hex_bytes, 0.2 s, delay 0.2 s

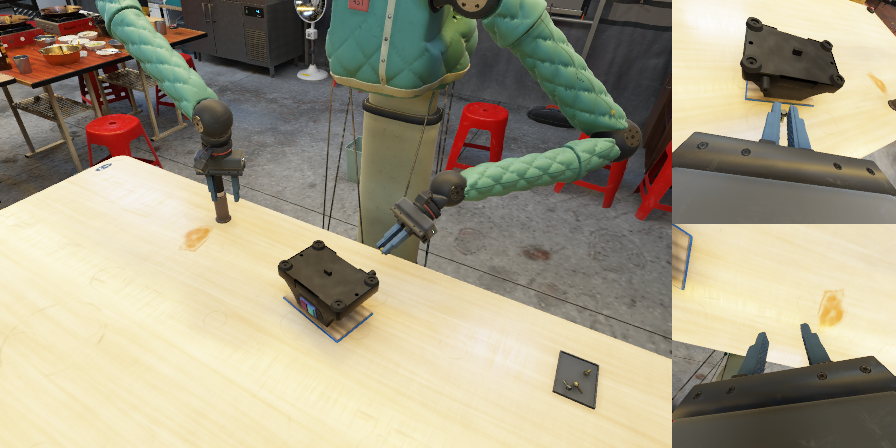R -271 614 933, 0 100 0, -100 0 0, 46. L 127 670 806, -73 55 -41, -55 -12 82, 11. Camera 797, 1 60 80, 100 -2 0

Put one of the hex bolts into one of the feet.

7FD8038018008007FF94C87F98387A8068F18BAFFE
